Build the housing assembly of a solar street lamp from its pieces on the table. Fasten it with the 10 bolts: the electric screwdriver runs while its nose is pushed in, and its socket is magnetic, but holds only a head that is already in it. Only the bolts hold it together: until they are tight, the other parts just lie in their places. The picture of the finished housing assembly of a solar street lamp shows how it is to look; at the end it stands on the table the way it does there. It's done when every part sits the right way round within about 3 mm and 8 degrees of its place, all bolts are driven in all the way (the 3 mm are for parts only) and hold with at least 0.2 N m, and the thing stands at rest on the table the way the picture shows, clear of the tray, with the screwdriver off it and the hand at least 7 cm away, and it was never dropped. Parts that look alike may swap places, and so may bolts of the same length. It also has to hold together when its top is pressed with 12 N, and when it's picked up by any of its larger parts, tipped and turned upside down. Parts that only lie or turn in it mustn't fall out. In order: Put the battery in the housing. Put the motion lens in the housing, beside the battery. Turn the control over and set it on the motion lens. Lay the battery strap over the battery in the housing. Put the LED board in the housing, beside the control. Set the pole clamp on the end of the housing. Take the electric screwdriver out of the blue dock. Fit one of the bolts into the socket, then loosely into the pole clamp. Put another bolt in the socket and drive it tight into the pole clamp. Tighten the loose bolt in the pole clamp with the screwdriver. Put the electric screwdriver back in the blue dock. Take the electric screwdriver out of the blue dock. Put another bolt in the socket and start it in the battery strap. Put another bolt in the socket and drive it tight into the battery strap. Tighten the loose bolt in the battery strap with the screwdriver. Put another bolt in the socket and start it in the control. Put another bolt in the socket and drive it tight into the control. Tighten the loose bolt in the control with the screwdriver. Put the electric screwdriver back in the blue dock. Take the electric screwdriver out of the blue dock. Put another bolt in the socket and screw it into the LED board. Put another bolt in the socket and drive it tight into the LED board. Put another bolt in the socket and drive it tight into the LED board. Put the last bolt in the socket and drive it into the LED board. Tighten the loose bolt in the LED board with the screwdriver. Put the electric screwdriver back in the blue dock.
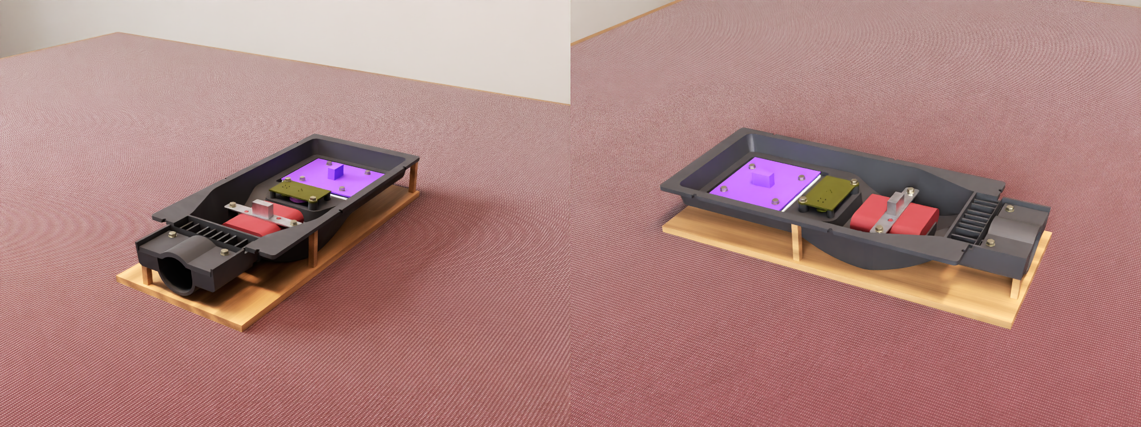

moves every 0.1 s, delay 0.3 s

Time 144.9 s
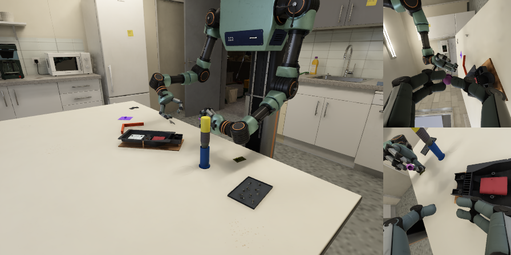C520 R479580516542568439411545489033t500473630i512523631m488523631e514534599 L509576492436500577487598489007t500515630i512490630m488491631e602538488

R516498491496506482500i500500501
R516497491496506481500
R516497491496505481500
R517497491496505481500
